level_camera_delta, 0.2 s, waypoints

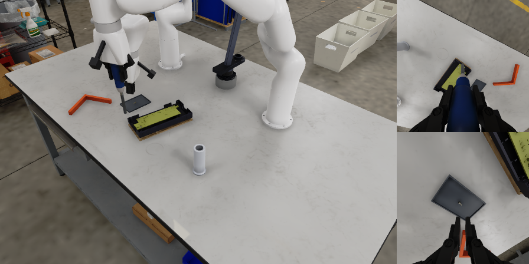R -286 731 1117, -10 99 -3, -17 -5 -98, 9. L -261 522 886, 0 100 1, -94 -1 35, 34. Camera 818, 0 66 75, 100 0 0

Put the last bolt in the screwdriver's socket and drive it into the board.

R496521498504450504501 L500499500500500500466
